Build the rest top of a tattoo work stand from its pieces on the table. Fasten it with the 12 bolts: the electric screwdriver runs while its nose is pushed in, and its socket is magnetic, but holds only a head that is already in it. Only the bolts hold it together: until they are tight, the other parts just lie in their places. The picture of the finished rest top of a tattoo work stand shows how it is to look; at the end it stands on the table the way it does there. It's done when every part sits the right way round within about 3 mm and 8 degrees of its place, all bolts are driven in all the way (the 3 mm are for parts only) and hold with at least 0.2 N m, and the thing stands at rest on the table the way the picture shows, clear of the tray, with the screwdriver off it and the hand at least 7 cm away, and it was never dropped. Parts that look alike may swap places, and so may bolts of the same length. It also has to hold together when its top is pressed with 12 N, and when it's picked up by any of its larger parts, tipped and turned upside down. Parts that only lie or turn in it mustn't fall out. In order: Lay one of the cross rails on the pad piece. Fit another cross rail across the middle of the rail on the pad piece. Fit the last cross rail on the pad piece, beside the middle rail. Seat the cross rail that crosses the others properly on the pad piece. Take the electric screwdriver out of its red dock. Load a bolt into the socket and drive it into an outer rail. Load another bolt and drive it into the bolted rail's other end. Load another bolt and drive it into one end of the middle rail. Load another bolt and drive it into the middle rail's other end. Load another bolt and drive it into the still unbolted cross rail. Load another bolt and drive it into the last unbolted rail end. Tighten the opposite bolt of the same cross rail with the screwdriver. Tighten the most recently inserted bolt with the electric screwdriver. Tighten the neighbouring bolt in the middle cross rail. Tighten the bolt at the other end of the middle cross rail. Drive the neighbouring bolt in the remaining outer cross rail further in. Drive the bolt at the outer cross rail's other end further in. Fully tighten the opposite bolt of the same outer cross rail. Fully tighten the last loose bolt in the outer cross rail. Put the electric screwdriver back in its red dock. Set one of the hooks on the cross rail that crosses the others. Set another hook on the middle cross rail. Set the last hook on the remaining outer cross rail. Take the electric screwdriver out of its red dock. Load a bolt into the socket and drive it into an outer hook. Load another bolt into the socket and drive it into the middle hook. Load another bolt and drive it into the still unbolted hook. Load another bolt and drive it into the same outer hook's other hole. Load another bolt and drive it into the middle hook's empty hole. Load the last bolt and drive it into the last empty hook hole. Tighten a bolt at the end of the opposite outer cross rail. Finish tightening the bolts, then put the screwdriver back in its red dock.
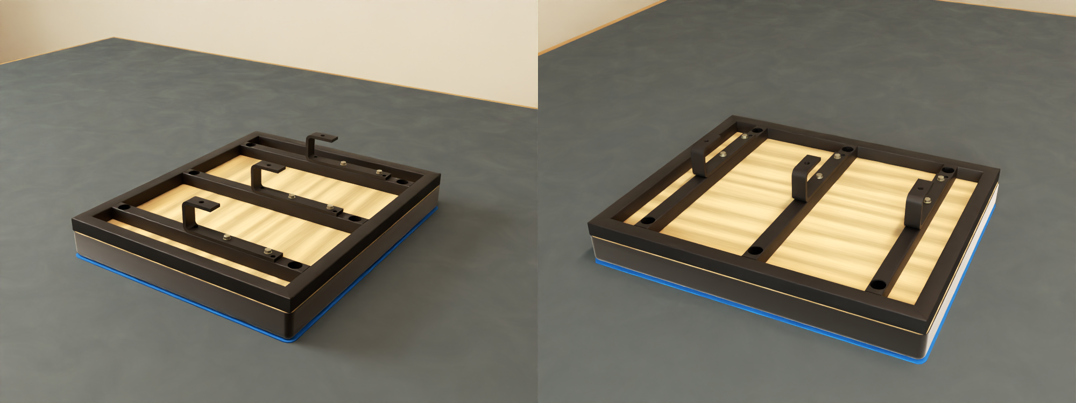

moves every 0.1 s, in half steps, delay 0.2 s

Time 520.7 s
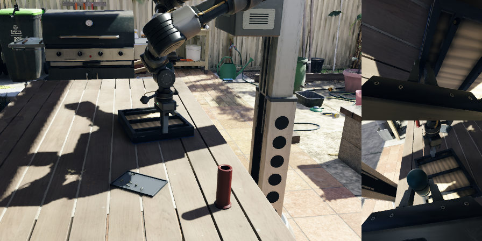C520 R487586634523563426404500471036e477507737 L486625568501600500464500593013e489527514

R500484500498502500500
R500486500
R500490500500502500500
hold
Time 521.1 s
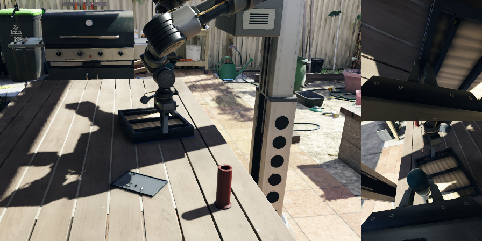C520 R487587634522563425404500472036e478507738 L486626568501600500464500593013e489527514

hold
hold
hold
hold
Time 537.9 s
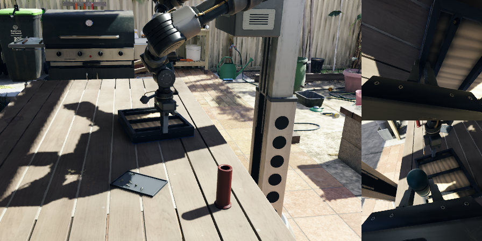C520 R487586634523563426405500470036e477507737 L486625568500600500464500593013e489527514

R500484502
R500484500500502500500
hold
hold
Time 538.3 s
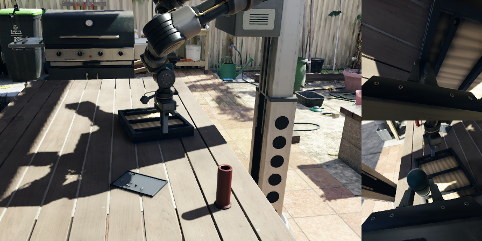C520 R487586634522563426404500472036e478507738 L486625568500600500464500593013e489527514

hold
hold
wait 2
R502504502
R502518502500502500500
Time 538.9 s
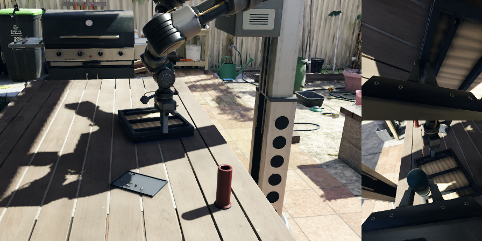C520 R487585634521563426404500472036e478507738 L486625568500600500464500593013e489527514

R500520502
R500500500500502500500
R500484500500502500500
R500486500500502500500
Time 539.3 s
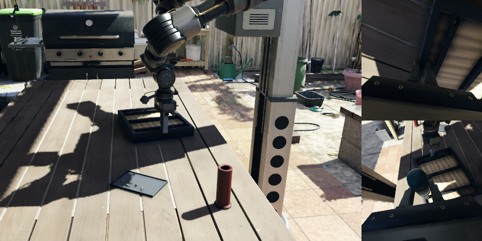C520 R487587634521563425404500473036e478508738 L486625568500600500464500593013e489527514

R500490500500502500500
hold
hold
hold
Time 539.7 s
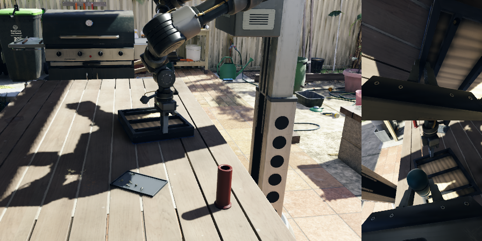C520 R487586634520563425403500474036e478507739 L486625568500600500464500593013e489527514

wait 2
R500504502
R500518500500502500500
R500520500
R500500500500502500500e500496498
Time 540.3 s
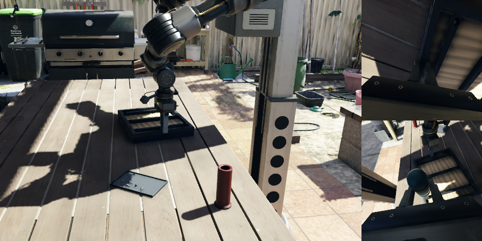C520 R487586634520563425403500474036e478508739 L486625568500600500464500593013e489527514

R500484500500502500500
R500484500
R500490500500502500500
hold
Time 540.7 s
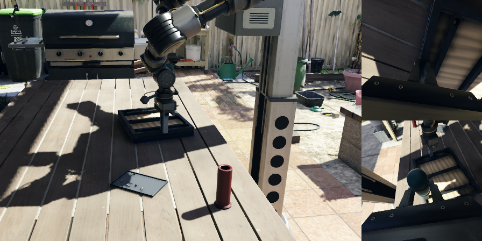C520 R487586634519563425403500476036e478507739 L486625568500600500464500593013e489526514

hold
hold
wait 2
R502504500
R502520500
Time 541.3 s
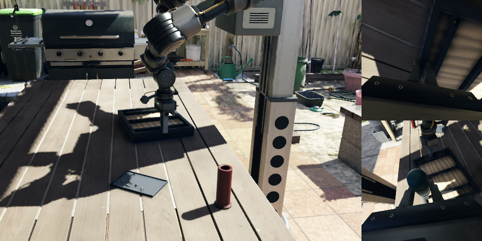C520 R487586634518563425403500476036e479507739 L486625568500600500464500593013e489526514

R502520500500502500500
R500496502
R500498500500500500500 L500500500
hold
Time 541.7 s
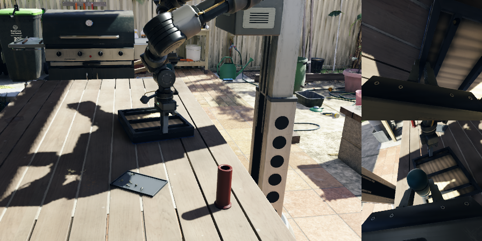C520 R487587634518563425403500476036e479508738 L486625568500600500464500593013e489526514

hold
hold
hold
hold
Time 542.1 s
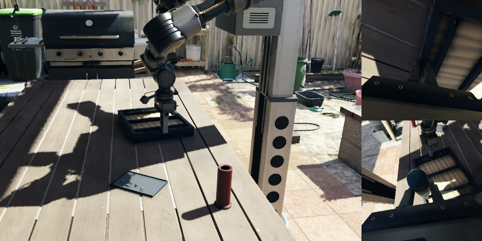C520 R487587633518563425403500476036e479508738 L486625568500600500464500593013e489526514

R500498500500494500500
R502490500500480500500
R502486502500474500500
R502486502500482500500
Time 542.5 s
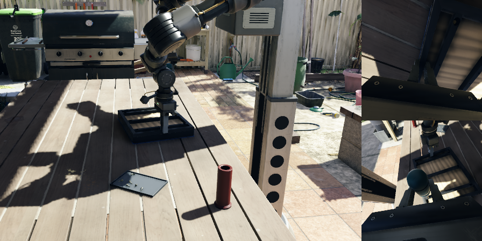C520 R487587634522563426404500471036e477507737 L486625568500600500464500593013e489526514

hold
hold
hold
hold
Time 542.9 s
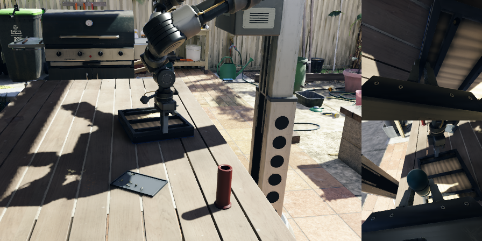C520 R488585634528563428407500464036e476505736 L486625568500600500464500593013e489526514

hold
hold
L500500500
L500498500
L500496500
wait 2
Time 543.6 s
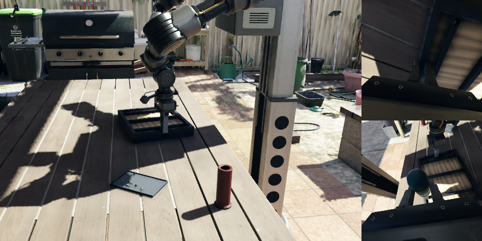C520 R487585634528563428407500464036e476505736 L486625568500600500464500593013e489526514

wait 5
R502508500
R502522500
hold
R502496500500502500500
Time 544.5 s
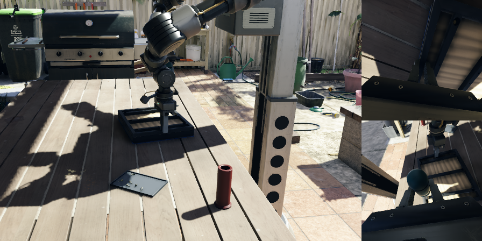C520 R487586634528563428407500464036e476506735 L486625568500600500464500593013e489526514

R502484500
R500500500500500500500 L500500500
hold
R500506502
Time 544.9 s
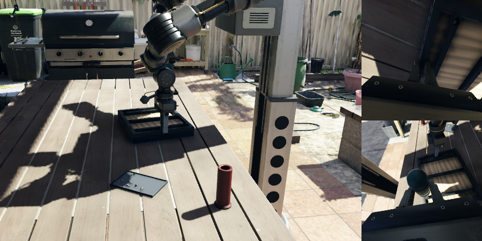C520 R488586633527564428406500465036e476506735 L486625568500600500464500593013e489526514

hold
hold
hold
R500498500
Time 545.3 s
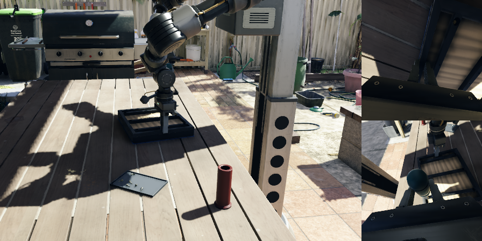C520 R487587634528563428407500463036e476507735 L486625568500600500464500593013e489526514

R500492500
R502488500
R500488500
hold
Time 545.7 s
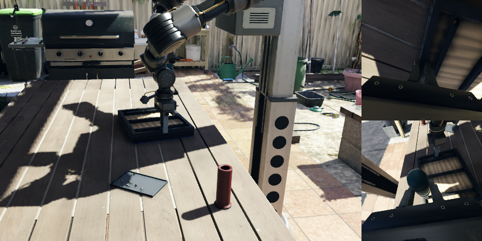C520 R487587634528563428407500464036e476506735 L486625568500600500464500593013e489526514

hold
R500498500
hold
hold
hold
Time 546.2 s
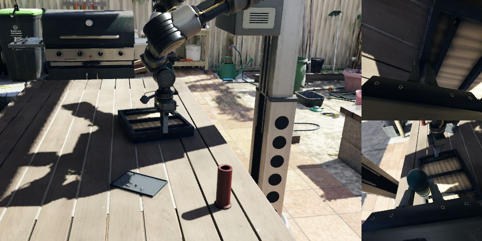C520 R487586634528563428407500463036e476506735 L486625568500600500464500593013e489526514

L500500500
L500498500
hold
hold
hold
hold
hold
hold
hold
hold
L500496500
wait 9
R502502502
R502516500
R500520500500502500500
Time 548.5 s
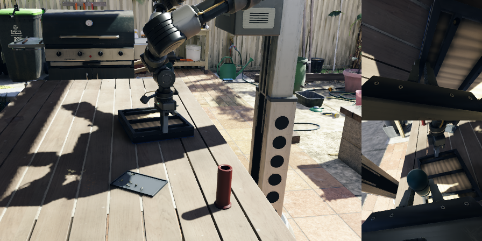C520 R487586634528563428407500463036e476506735 L486625568500600500464500593013e489526514

R500502500
R500484502500504500500
R500502500500500500500 L500498500
R500506500500498500500
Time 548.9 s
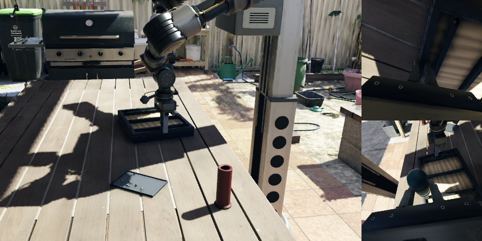C520 R487587634528563428407500464036e476507736 L486625568500600500464500593013e489526514

hold
hold
L500498500
R502500502
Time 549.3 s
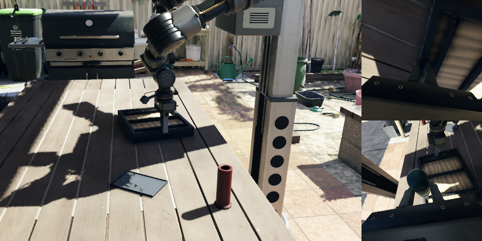C520 R487587633529563428407501463036e476507735 L486625568500600500464500593013e489526514

R502488500
R500476500500502500500
R500476500
R500486502
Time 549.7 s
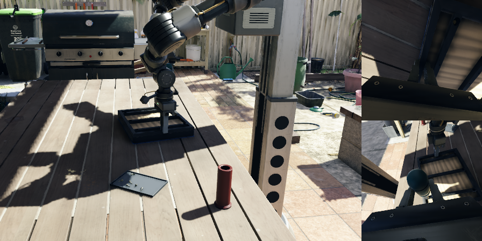C520 R487586633528564428407500464036e476506736 L486625568500600500464500593013e489526514

hold
hold
hold
hold
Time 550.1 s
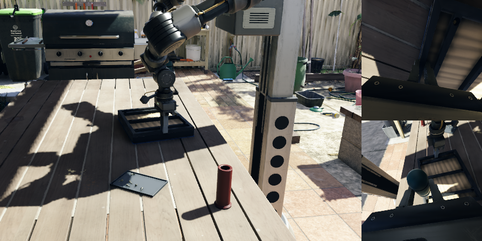C520 R487584634528563428407501464036e476505736 L486625568500600500464500593013e489526514

hold
hold
hold
L500498500
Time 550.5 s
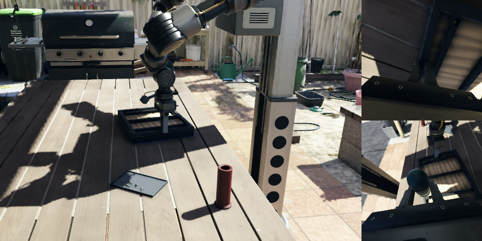C520 R487584634528563428407500464036e476505736 L486625568500600500464500593013e489526514

hold
hold
hold
hold
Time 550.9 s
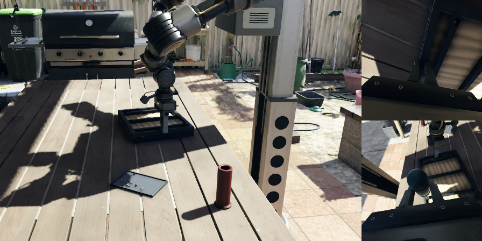C520 R487584634528563428407500464036e476505736 L486625568500600500464500593013e489526514

hold
hold
hold
hold
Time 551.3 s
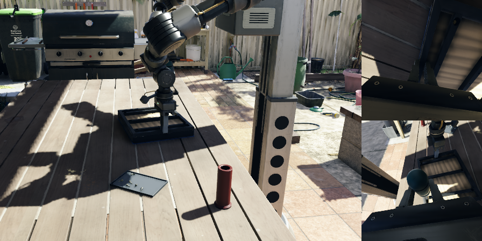C520 R487584634528563428407500464036e476505736 L486625568500600500464500593013e489526514

hold
R500496500
R500490500
R494482496500504500500
